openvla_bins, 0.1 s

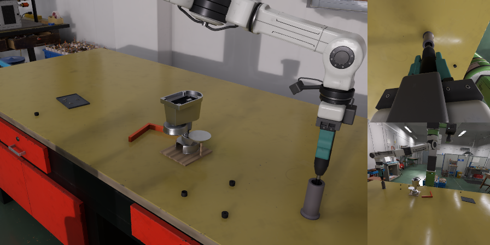R 326 62 811, -2 91 42, -48 36 -80, 33. Base. Camera 1346, 2 -90 -43

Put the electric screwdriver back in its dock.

128 132 129 128 128 128 1 128 128 128
